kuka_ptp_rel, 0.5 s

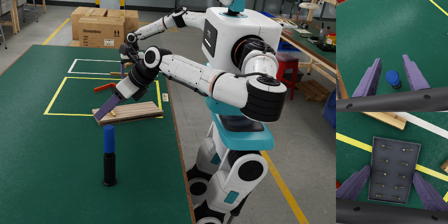R joints 78 69 -110 54 -74 62 60, 421 -627 12, 0 0 -100, -98 -21 0, 96. L joints 95 77 -92 126 -105 56 29, 503 253 263, 58 -27 -76, -43 -90 0, 48. Torso joints 377. Base. Camera 421 1133 724, -11 -88 -46, -99 9 7

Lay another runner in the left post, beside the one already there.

R: PTP_REL {A1 0.42, A2 0.42, A3 0.13, A4 0.34, A5 -0.08, A6 0.35, A7 -0.08}
R: GRIP(115.8)
L: PTP_REL {A1 0.03, A2 -0.09, A3 0.02, A4 -0.02, A5 -0.01, A6 0.07, A7 0.06}
